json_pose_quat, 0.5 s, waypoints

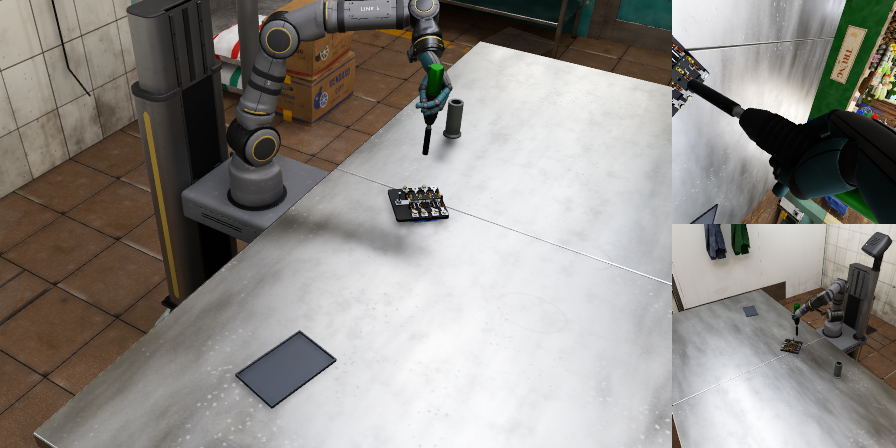R 458 64 240, -11 -83 -55, 97 4 -26, 0, tips 12 46 99, 19 50 102, 4 32 100. Base. Camera 994 -1151 949, -41 68 -61, 85 53 1
{"arm": {"position": [0.458, 0.064, 0.240], "rotation": [0.253, 0.563, 0.676, -0.402], "gripper": 0.000, "thumb": [0.012, 0.046, 0.099], "index": [0.019, 0.050, 0.102], "middle": [0.004, 0.032, 0.100]}, "base": [0.000, 0.000, 0.000]}

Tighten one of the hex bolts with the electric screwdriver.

{"arm": {"position": [0.465, -0.015, 0.197], "rotation": [0.192, 0.659, 0.584, -0.432], "thumb": [0.011, 0.064, 0.089], "index": [0.018, 0.038, 0.096], "middle": [0.004, 0.030, 0.100]}}
